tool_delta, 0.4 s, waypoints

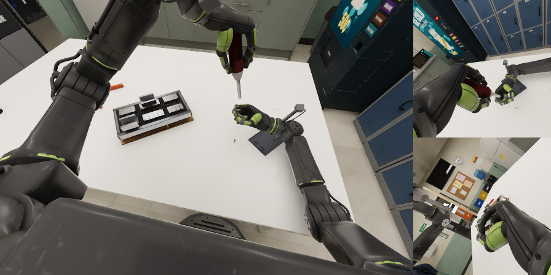R 93 410 365, -90 -19 -38, -39 0 92, 0, tips 19 41 106, 20 54 107, 7 45 63, -10 43 56, -22 42 51. L 77 218 367, 21 98 -1, -88 19 -43, 26, tips 14 -23 124, 23 -64 125, 6 -65 124, -10 -43 56, -22 -42 51. Base. Head 12 56. Camera 556, 0 83 56, 100 0 0

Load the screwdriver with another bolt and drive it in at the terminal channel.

R500500500t500503499i500497498m500500500r500499500l500500500 L503491538483494529485t500485496i499507498m500507497r500500500l500500500 B500500500
